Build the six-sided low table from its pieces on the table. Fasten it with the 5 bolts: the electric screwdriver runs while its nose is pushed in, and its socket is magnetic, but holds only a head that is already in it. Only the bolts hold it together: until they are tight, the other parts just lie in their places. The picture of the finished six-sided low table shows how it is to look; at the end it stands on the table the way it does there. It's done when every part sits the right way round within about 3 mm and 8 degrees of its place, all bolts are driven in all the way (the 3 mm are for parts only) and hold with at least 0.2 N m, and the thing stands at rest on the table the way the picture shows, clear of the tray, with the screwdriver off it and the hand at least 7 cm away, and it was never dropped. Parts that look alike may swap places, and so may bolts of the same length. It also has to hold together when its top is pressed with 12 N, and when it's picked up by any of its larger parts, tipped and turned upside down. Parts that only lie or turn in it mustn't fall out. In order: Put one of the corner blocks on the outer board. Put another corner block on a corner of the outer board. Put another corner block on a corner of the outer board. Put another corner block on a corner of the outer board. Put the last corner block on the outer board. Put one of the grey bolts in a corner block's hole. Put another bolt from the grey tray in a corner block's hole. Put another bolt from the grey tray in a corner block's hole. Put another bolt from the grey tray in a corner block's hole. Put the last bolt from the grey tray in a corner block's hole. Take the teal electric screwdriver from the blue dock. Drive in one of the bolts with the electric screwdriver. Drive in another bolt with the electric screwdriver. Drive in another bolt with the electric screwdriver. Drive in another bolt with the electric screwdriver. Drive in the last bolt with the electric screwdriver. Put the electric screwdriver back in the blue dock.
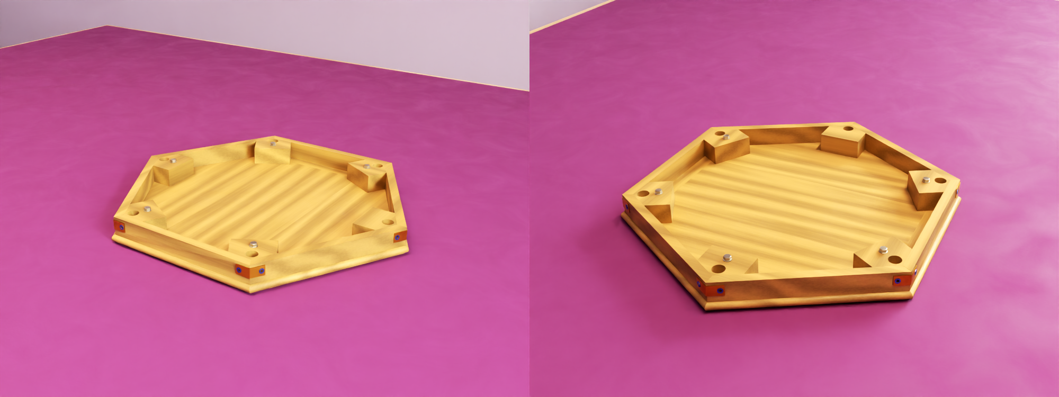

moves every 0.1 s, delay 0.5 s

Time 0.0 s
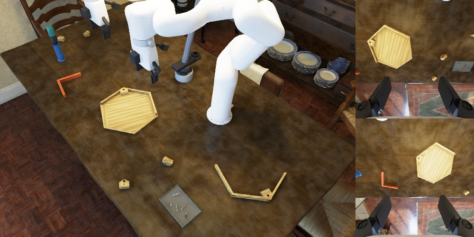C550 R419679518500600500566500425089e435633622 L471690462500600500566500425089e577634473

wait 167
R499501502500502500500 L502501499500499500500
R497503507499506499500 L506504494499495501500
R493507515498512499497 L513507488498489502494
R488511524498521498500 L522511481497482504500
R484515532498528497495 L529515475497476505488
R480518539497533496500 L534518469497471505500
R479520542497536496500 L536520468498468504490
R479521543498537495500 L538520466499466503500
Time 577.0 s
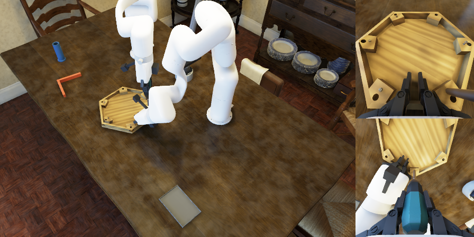C550 R468723481500600499521501598033e447633583 L454764473446567551569500572013e529634475

hold
hold
hold
hold
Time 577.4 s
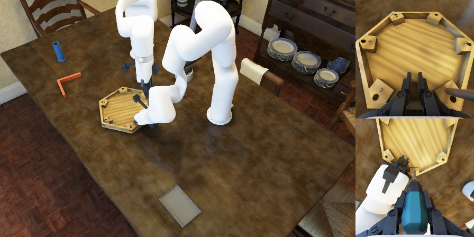C550 R468723481500600499521501598033e447633583 L454764473446567551569500572013e529634475

hold
hold
Re495501498
R500505501
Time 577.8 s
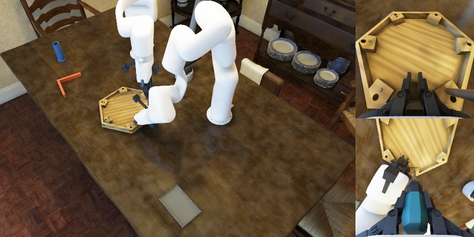C550 R468723481500600499521501598033e447633583 L454764473446567551569500572013e529634475

hold
hold
hold
hold
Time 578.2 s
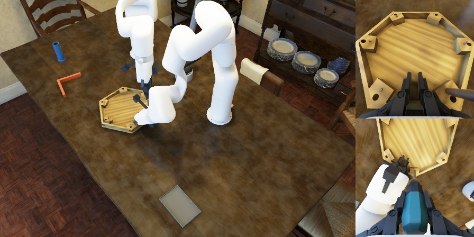C550 R468723481500600499521501598033e446633583 L454764473446567551569500572013e529634475

hold
R501505501
hold
hold
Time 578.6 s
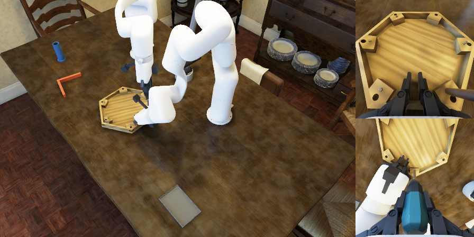C550 R468723481500600499521501598033e446633583 L454764473446567551569500572013e529634475

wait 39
R500501502
R500494502
R500483504
R499470507
R497467515501500499500
R491478529
R487492539501500499500
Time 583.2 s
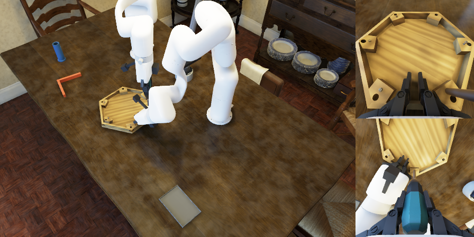C550 R468722482501600498521502598033e446633583 L454764473446567551569500572013e529634475

R486498542501500499500
R487503540501500499500
R488508538
R490510527
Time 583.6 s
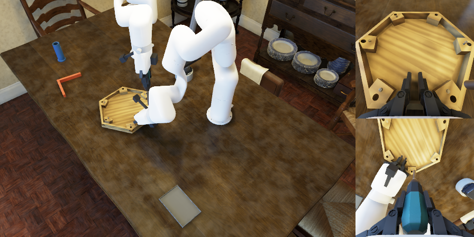C550 R466712489502600499521500598033e447631593 L454764473446567551569500572013e529634475

R494513516
R498511506
hold
hold
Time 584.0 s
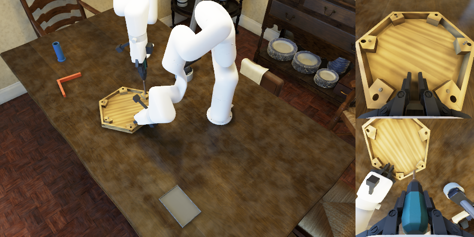C550 R461713504503600500521500598033e449630606 L454764473446567551569500572013e529634475

hold
hold
hold
hold
